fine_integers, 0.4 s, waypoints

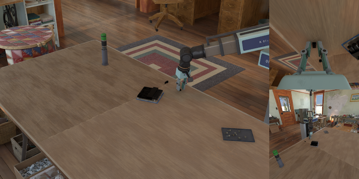R 430 -438 28, -5 -13 -99, 94 -33 0, 22. Base. Camera 1781 723 1040, -56 -66 -50, -76 65 -1
42986,-43808,2786,24895,17674,-1759,2152,0,0,0

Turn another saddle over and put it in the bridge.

42987,-43806,1647,24972,17568,-1763,2152,0,-8,0
